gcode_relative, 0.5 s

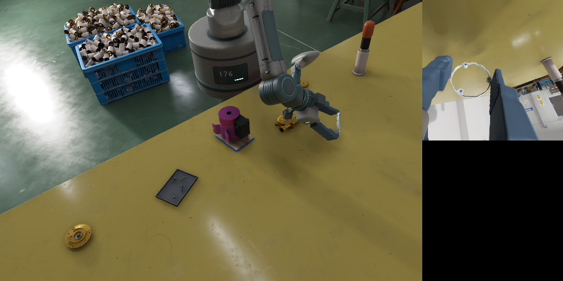R 578 309 71, -26 72 -65, -87 12 48, 66. Base. Camera 1356 32 781, -70 -10 -71, -1 99 -13

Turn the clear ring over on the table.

G91 G1 X11.2 Y-7.5 Z-18.9 A7.5 B-15.6 C9.2 S61.4
